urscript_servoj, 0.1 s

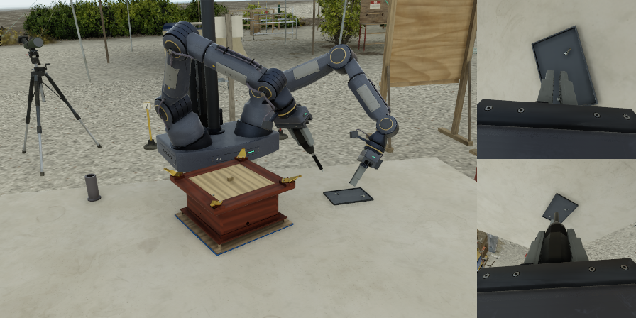R joints -15 44 11 79 2 51 92, 535 58 249, 5 52 -85, -95 -25 -20, 31. L joints 27 55 7 72 6 61 23, 536 275 56, -5 -56 -83, -76 56 -33, 8. Torso joints 514. Base. Camera 1470 -656 659, -83 42 -37, 47 88 -3
servoj([-0.2576, 0.7686, 0.1876, 1.3730, 0.0425, 0.8948, 1.6094]) # right
rq_move(183) # right
servoj([0.4763, 0.9594, 0.1285, 1.2568, 0.1099, 1.0700, 0.3983]) # left
rq_move(235) # left
set_torso([0.514])
set_base([0.000, 0.000, 0.0000])

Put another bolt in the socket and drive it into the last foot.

servoj([-0.2555, 0.7041, 0.1505, 1.3293, 0.0060, 1.0261, 1.6092]) # right
rq_move(205) # right
servoj([0.4859, 0.9533, 0.1797, 1.2686, 0.0028, 1.0403, 0.1178]) # left
rq_move(234) # left
set_base([0.000, 0.000, -0.0002])
